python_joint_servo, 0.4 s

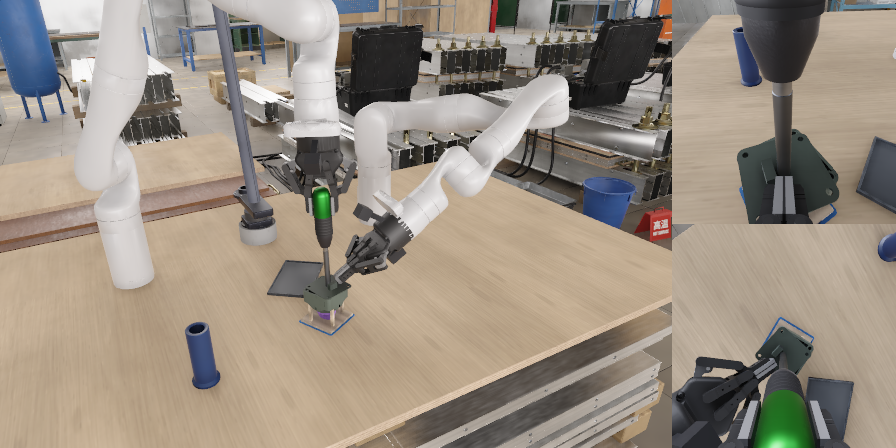R joints 46 27 5 81 -2 71 -72, 425 6 257, 2 1 -100, -52 -86 -2, 32. L joints -39 81 -74 117 46 21 52, 429 48 99, -5 -84 -54, -100 7 -1, 0. Camera 1184 -330 605, -82 39 -43, 45 89 -3
right.servo_j([0.805, 0.469, 0.095, 1.411, -0.040, 1.247, -1.251])
right.gripper.move(0.032)
left.servo_j([-0.683, 1.419, -1.296, 2.043, 0.800, 0.373, 0.899])
left.gripper.move(0.000)

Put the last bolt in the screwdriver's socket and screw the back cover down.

right.servo_j([0.806, 0.479, 0.096, 1.414, -0.039, 1.249, -1.253])
right.gripper.move(0.000)
left.servo_j([-0.681, 1.417, -1.288, 2.041, 0.803, 0.372, 0.897])
